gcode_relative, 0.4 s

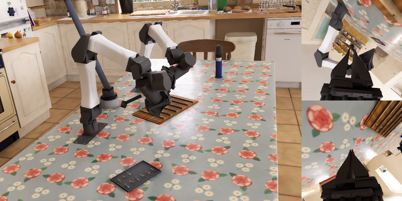R 364 -266 859, 26 51 -82, -37 84 40, 2. L 305 -109 895, -48 -85 -21, 83 -36 -42, 12. Camera 767 -1321 1389, -34 86 -38, 94 34 -7

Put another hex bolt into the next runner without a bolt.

T1 G91 G1 X-24.7 Y51.2 Z13.7 A6.4 B-7.5 C11.9 S0.4
T2 G91 G1 X-0.5 Y-1.4 Z0.2 A0.0 B0.0 C0.0 S12.3
